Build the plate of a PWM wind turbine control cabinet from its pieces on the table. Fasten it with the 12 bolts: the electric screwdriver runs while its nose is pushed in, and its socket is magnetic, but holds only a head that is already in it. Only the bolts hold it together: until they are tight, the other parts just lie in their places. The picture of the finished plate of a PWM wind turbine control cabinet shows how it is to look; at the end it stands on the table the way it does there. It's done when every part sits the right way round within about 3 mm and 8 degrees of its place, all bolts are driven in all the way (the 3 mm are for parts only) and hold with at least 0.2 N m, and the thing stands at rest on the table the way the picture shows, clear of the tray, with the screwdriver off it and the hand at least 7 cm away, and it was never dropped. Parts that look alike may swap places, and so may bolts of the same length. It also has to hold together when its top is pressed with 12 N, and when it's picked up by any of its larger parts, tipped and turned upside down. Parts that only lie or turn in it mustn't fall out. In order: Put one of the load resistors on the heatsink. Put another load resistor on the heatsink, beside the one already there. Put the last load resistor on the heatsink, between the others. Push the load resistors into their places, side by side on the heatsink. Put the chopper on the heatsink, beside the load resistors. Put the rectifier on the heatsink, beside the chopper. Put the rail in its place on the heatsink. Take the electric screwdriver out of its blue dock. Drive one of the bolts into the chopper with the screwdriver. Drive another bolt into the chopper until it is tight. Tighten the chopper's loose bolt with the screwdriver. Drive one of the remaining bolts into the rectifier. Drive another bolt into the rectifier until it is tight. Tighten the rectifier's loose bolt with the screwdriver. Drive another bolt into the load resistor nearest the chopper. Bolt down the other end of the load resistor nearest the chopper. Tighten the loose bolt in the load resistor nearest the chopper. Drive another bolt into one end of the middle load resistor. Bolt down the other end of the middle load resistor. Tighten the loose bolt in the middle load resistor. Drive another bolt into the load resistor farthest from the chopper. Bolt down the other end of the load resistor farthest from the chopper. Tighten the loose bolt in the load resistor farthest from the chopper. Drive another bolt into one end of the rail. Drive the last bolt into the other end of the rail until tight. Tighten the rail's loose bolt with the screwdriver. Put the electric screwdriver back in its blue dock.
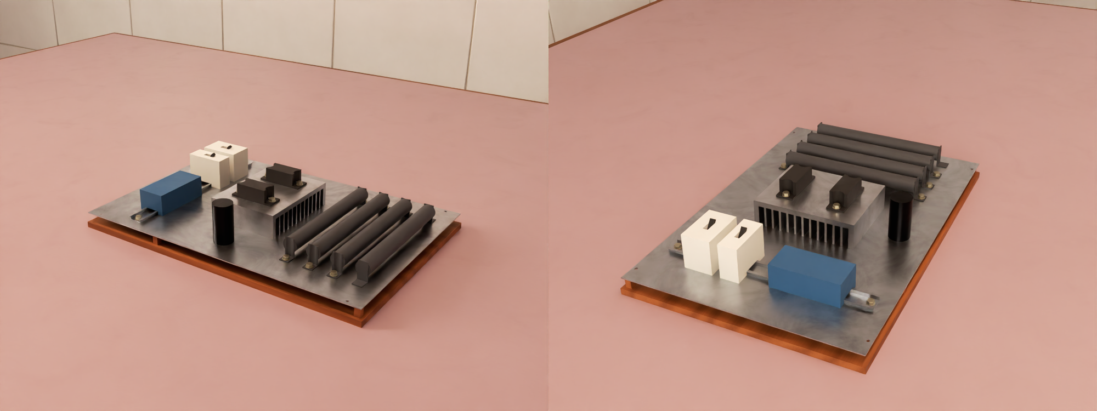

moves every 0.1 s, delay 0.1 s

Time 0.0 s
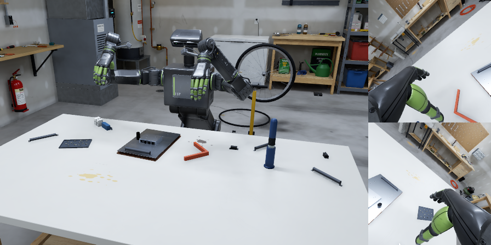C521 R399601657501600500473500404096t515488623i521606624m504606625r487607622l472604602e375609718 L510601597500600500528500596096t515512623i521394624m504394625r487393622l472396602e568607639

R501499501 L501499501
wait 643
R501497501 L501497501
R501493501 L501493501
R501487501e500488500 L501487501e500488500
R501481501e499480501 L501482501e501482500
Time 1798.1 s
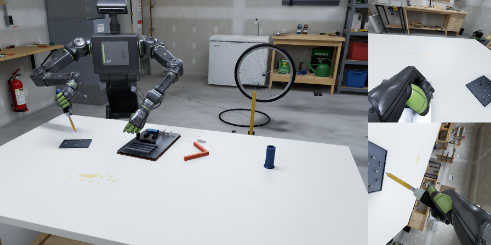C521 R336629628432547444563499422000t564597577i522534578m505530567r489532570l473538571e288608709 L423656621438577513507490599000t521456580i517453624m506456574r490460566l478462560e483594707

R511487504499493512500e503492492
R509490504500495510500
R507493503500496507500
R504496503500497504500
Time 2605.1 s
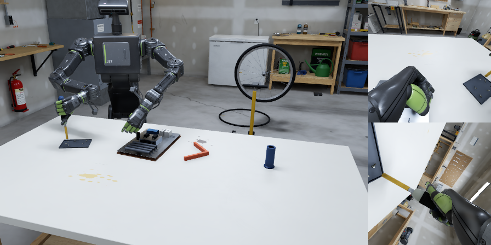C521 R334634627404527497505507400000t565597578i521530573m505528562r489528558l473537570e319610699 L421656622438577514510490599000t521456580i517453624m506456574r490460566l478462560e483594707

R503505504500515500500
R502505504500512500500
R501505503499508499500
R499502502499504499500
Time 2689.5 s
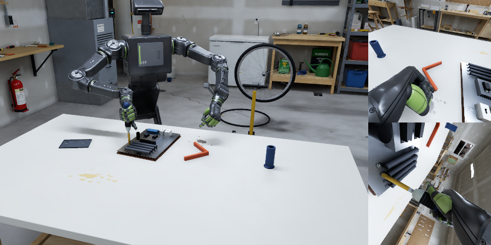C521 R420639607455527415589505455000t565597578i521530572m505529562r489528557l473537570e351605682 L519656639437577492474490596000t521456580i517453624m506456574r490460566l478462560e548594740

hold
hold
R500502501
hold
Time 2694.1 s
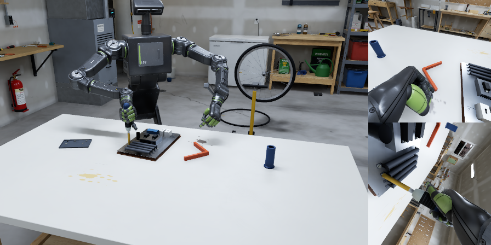C521 R420640607455528415589505455000t565597578i521530572m505529562r489528557l473537570e351606682 L519656639437577492474490596000t521456580i517453624m506456574r490460566l478462560e548594740

hold
hold
hold
hold
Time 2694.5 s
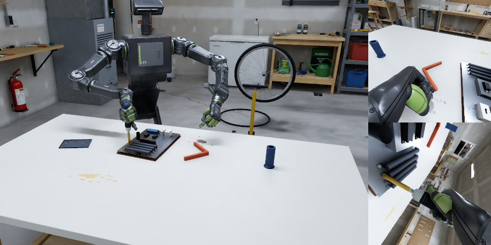C521 R420640607455528415589505455000t565597578i521530572m505529562r489528557l473537570e351606682 L519656639437577492474490596000t521456580i517453624m506456574r490460566l478462560e548594740

hold
hold
hold
hold
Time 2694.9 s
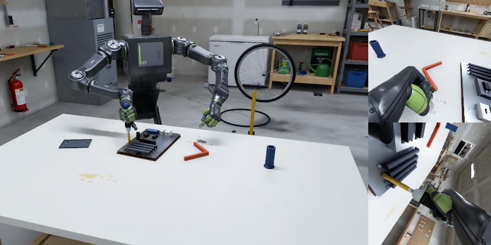C521 R420640607455528415589505455000t565597578i521530572m505529562r489528557l473537570e351606682 L519656639437577492474490596000t521456580i517453624m506456574r490460566l478462560e548594740

hold
hold
hold
hold
hold
R500502502
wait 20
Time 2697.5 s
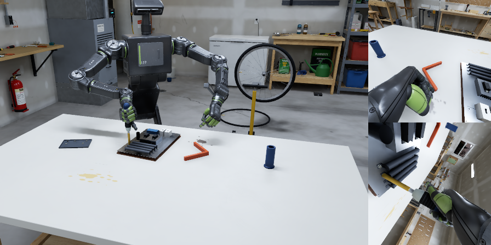C521 R420640607455527415589505455000t565597578i521530572m505529562r489528557l473537570e351606682 L519656639437577492474490596000t521456580i517453624m506456574r490460566l478462560e548594740

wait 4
R500501502
R500498502
R501496502e501496498
R501495502
R501494502
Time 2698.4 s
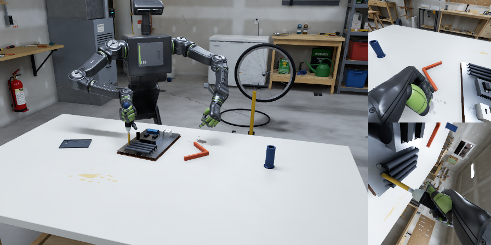C521 R420639607455527415589505455000t565597578i521530572m505529562r489528557l473537570e351605682 L519656639437577492474489596000t521456580i517453624m506456574r490460566l478462560e548594740

R500492503
R500488502
R500485501
R500485501
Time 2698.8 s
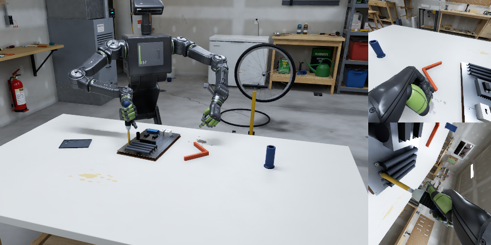C521 R420637608455526415589505455000t565597578i521530572m505529562r489528557l473537570e351604682 L519656639437577492474490596000t521456580i517453624m506456574r490460566l478462560e548594740

hold
hold
hold
hold
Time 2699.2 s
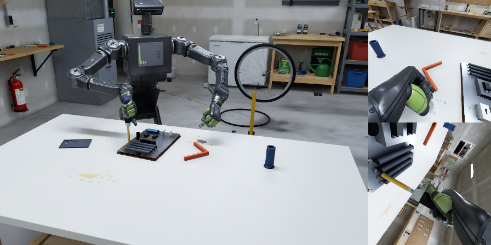C521 R420634607455526415589505455000t565597578i521530572m505529562r489528557l473537570e350603682 L519656639437577492474490596000t521456580i517453624m506456574r490460566l478462560e548594740

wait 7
R501496501500499500500
R504489500500496500500
R508484500500492499500
R512485501501488499500
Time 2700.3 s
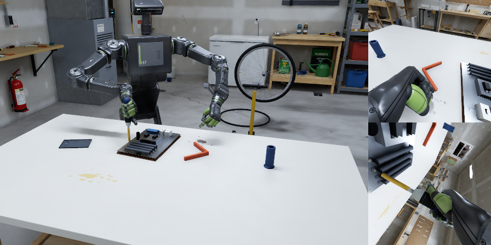C521 R421632607457526414590506457000t565597578i521530572m505529562r489528557l473537570e350602682 L519656639437577492474490596000t521456580i517453624m506456574r490460566l478462560e548594740

R515488502501486500500
R517490502500484500500
R517492502500482500500
R517493502500482500500
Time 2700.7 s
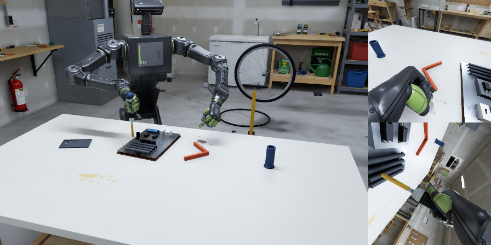C521 R428627607476526407597505476000t565597578i521530572m505529562r489528557l473537570e347598682 L519656639437577492474490596000t521456580i517453624m506456574r490460566l478462560e548594740

R518493503500482499500
R519493504501483499500
R518493504501483500500
R516493503500484500500
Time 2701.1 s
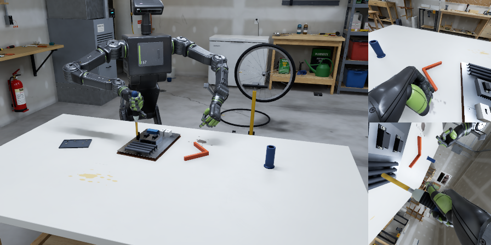C521 R437625607501526404600505502000t565597578i521530572m505529562r489528557l473537570e345595682 L519656639437577492474490596000t521456580i517453624m506456574r490460566l478462560e548594740

R514494503500486500500
R511495503500489500500
R508496503501492500500
R504497502501496500500
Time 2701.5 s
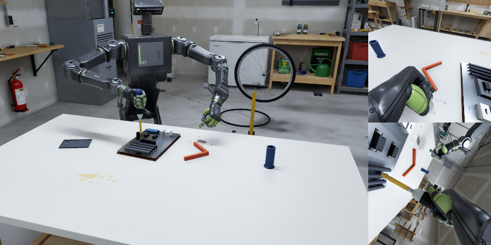C521 R444623608521526406597505523000t565597578i521530572m505529562r489528557l473537570e345592681 L519656639437577492474490596000t521456580i517453624m506456574r490460566l478462560e548594740

hold
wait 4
R500499502
hold
B500499499
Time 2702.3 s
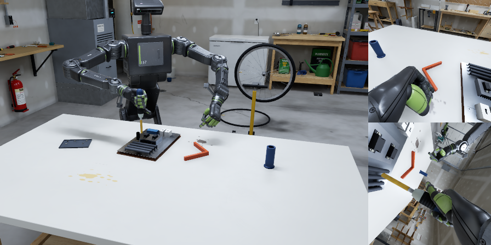C521 R445623608524526407596505526000t565597578i521530572m505529562r489528557l473537570e345591681 L519656639437577492474490596000t521456580i517453624m506456574r490460566l478462560e548594740

B498493491
B493481477
B488468461
B484457448
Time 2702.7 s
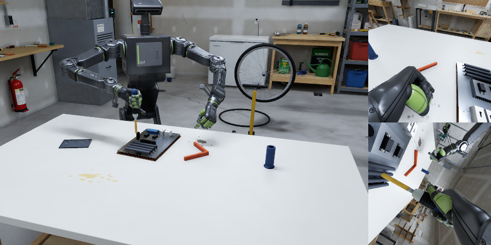C521 R434623608519526406597506522000t565597578i521530572m505529562r489528557l473537570e339591683 L509656635436576494479489597000t521456580i517453624m506456574r490460566l478462560e543594736

B481450439
B479447435
B480448437
B482453443
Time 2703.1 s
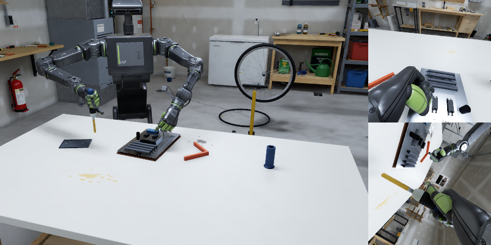C521 R377623611502526404600505503000t565597578i521530572m505529562r489528557l473537570e302591701 L455655624437577506497489599000t521456580i517453624m506456574r490460566l478462560e512594718

B486462453
B490474467
B495487483
Rr500501496
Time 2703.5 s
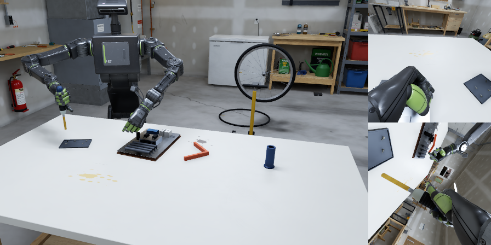C521 R341623619490526404599505491000t565597578i521530572m505529562r489528557l473537570e275591720 L420655622438578514510490599000t521456580i517453624m506456574r490460566l478462560e485594707

hold
hold
hold
hold
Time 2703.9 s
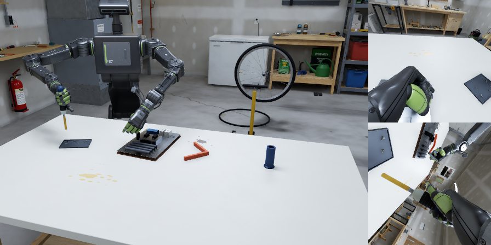C521 R343623619490526404599505491000t565597578i521530572m505529562r489528557l473537570e274591721 L422656622438577514510489599000t521456580i517453624m506456574r490460566l478462560e484594707

hold
hold
hold
hold
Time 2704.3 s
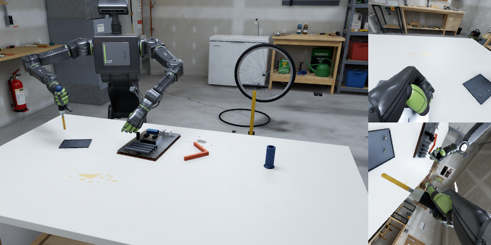C521 R341623619490526404599505491000t565597578i521530572m505529562r489528557l473537570e273591722 L421656622438577514510490599000t521456580i517453624m506456574r490460566l478462560e483594706

hold
hold
hold
hold
hold
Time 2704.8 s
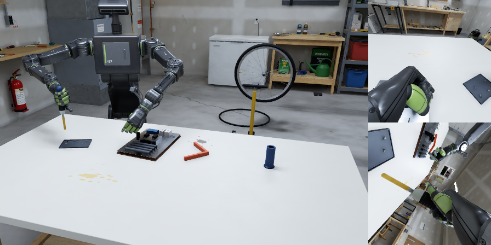C521 R341623619490526404599505491000t565597578i521530572m505529562r489528557l473537570e273591722 L421656622438577514510490599000t521456580i517453624m506456574r490460566l478462560e483594707

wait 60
R500500501
R500507500
R500516498
R499523497
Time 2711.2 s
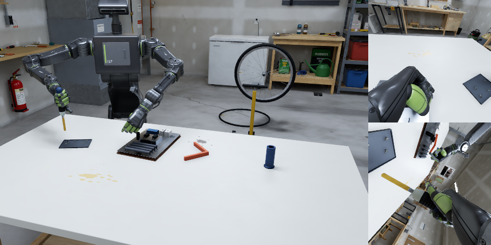C521 R341626618490526404599505491000t565597578i521530572m505529562r489528557l473537570e273592722 L421656622438577514510490599000t521456580i517453624m506456574r490460566l478462560e483594706

R498526497
R498523498
R499517499
R500508500
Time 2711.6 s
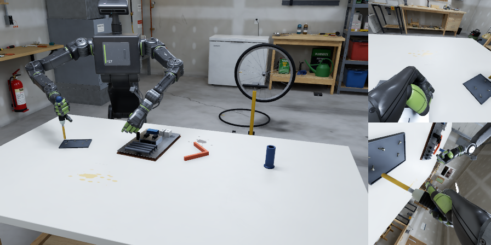C521 R340636617490526404599505491000t565597578i521530572m505529562r489528557l473537570e276601722 L421656622438577514510489599000t521456580i517453624m506456574r490460566l478462560e483594706

hold
hold
hold
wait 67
R501501502
